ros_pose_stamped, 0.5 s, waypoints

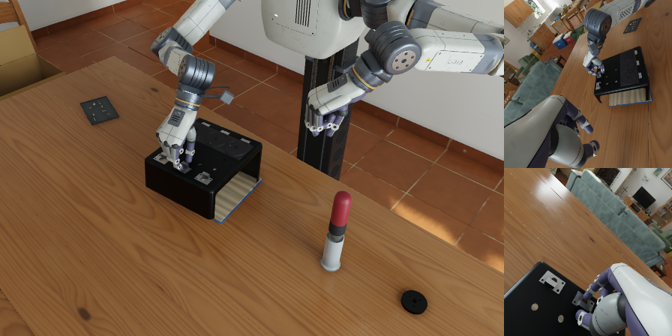R 589 35 909, -2 2 -100, 99 17 -1, 8, tips 16 31 124, 16 63 125, 6 44 68, -10 41 60, -22 40 54. L 440 329 1072, 0 0 -100, -64 77 0, 4, tips 16 -33 124, 16 -61 125, 6 -43 74, -10 -40 66, -22 -40 59. Base. Camera 1076 710 1611, -55 -50 -66, -67 74 0
right_pose: {position: {x: 0.5892, y: 0.0347, z: 0.9088}, orientation: {x: -0.644, y: -0.765, z: -0.003, w: 0.014}}
right_gripper: {position: 0.0081}
right_thumb: {thumb_x: 0.0157, thumb_y: 0.0305, thumb_z: 0.1241}
right_index: {index_x: 0.0156, index_y: 0.0635, index_z: 0.1252}
right_middle: {middle_x: 0.0065, middle_y: 0.0438, middle_z: 0.0681}
right_ring: {ring_x: -0.0097, ring_y: 0.0415, ring_z: 0.0600}
right_little: {little_x: -0.0216, little_y: 0.0404, little_z: 0.0542}
left_pose: {position: {x: 0.4401, y: 0.3292, z: 1.0718}, orientation: {x: -0.341, y: 0.940, z: 0.001, w: 0.001}}
left_gripper: {position: 0.0042}
left_thumb: {thumb_x: 0.0155, thumb_y: -0.0330, thumb_z: 0.1240}
left_index: {index_x: 0.0157, index_y: -0.0610, index_z: 0.1252}
left_middle: {middle_x: 0.0065, middle_y: -0.0433, middle_z: 0.0741}
left_ring: {ring_x: -0.0100, ring_y: -0.0400, ring_z: 0.0661}
left_little: {little_x: -0.0215, little_y: -0.0396, little_z: 0.0591}
base: {forward: 0.0000, left: 0.0000, turn_left: 0.000}

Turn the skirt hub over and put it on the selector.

right_pose: {position: {x: 0.5897, y: 0.0342, z: 0.9231}, orientation: {x: -0.644, y: -0.765, z: -0.003, w: 0.014}}
right_gripper: {position: 0.0084}
right_thumb: {thumb_x: 0.0148, thumb_y: 0.0294, thumb_z: 0.1242}
right_index: {index_x: 0.0158, index_y: 0.0628, index_z: 0.1251}
right_middle: {middle_x: 0.0065, middle_y: 0.0425, middle_z: 0.0731}
right_ring: {ring_x: -0.0097, ring_y: 0.0408, ring_z: 0.0643}
right_little: {little_x: -0.0214, little_y: 0.0390, little_z: 0.0594}
left_gripper: {position: 0.0048}
left_thumb: {thumb_x: 0.0155, thumb_y: -0.0335, thumb_z: 0.1238}
left_index: {index_x: 0.0156, index_y: -0.0611, index_z: 0.1252}
left_middle: {middle_x: 0.0064, middle_y: -0.0431, middle_z: 0.0741}
left_ring: {ring_x: -0.0100, ring_y: -0.0400, ring_z: 0.0662}
left_little: {little_x: -0.0214, little_y: -0.0396, little_z: 0.0586}
